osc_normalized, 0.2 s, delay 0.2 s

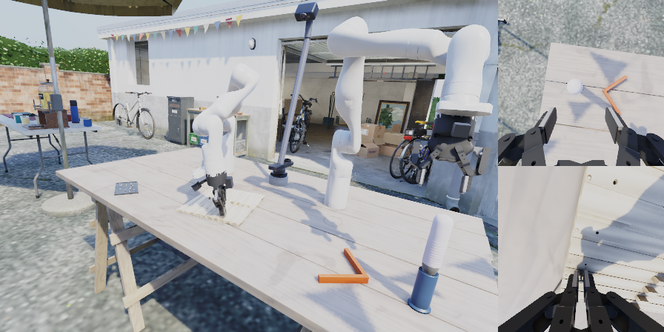R 501 59 40, -10 17 -98, -86 -51 0, 6. L 460 672 297, 34 5 -94, 14 -99 0, 71. Camera 1170 656 466, -78 -57 -27, -60 80 6

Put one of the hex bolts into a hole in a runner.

[-0.001, -0.007, 0.000, 0.000, 0.000, 0.000, 0.86, 0.000, 0.000, 0.000, 0.000, 0.000, 0.000, -0.65]
